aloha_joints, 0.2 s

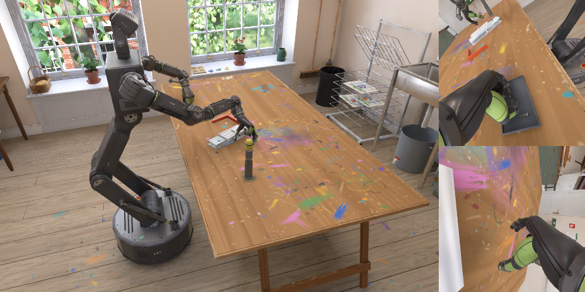R joints 52 -1 -47 45 -10 -98 41, 574 -189 64, -39 -51 -77, 88 -46 -15, 86, tips 15 -4 124, 24 97 125, 7 98 125, -10 40 66, -21 39 59. L joints 37 64 -62 52 125 -75 -106, 361 483 -1, -14 -3 -99, -24 97 0, 3, tips 18 -34 106, 18 -60 108, 6 -44 74, -10 -40 66, -21 -39 59. Torso joints 457. Base. Camera 88 -1556 980, 20 81 -55, 96 -26 -3
[0.638, 1.125, -1.079, 0.904, 2.175, -1.303, -1.848, 0.03, 0.018, -0.034, 0.106, 0.018, -0.060, 0.108, 0.006, -0.044, 0.074, -0.010, -0.040, 0.066, -0.021, -0.039, 0.059, 0.910, -0.017, -0.818, 0.779, -0.168, -1.709, 0.719, 0.90, 0.015, -0.004, 0.124, 0.024, 0.097, 0.125, 0.007, 0.098, 0.125, -0.010, 0.040, 0.066, -0.021, 0.039, 0.059, 0.457, 0.000, 0.000, 0.000]

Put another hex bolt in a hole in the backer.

[0.638, 1.123, -1.078, 0.903, 2.173, -1.303, -1.848, 0.03, 0.018, -0.034, 0.107, 0.018, -0.060, 0.108, 0.006, -0.044, 0.073, -0.010, -0.040, 0.065, -0.021, -0.039, 0.059, 0.910, -0.018, -0.818, 0.778, -0.168, -1.708, 0.719, 0.90, 0.015, -0.004, 0.124, 0.024, 0.097, 0.125, 0.007, 0.098, 0.125, -0.010, 0.040, 0.066, -0.021, 0.039, 0.059, 0.457, 0.000, 0.000, 0.000]
